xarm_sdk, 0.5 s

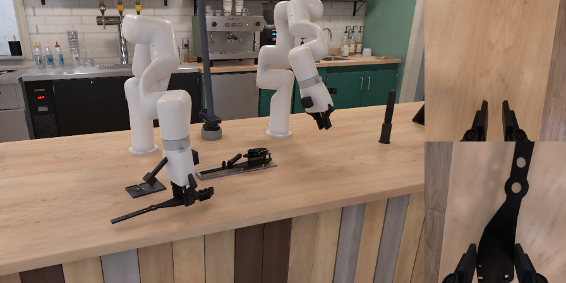R 616 -286 814, 0 8 -100, -95 -31 -2, 52. L 453 288 929, 17 35 -92, 94 21 26, 20. Camera 1464 -474 1268, -90 29 -32, 31 95 -1
right.set_servo_cartesian([616.2, -286.3, 814.1, -178.7, 4.7, -71.8])
right.set_gripper_position(501)
left.set_servo_cartesian([452.9, 288.3, 928.5, 164.4, -17.3, 107.4])
left.set_gripper_position(194)

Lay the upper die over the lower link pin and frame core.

right.set_servo_cartesian([587.6, -242.5, 857.0, -179.1, 4.1, -72.1])
right.set_gripper_position(365)
left.set_servo_cartesian([452.9, 288.3, 928.6, 164.4, -17.3, 107.4])
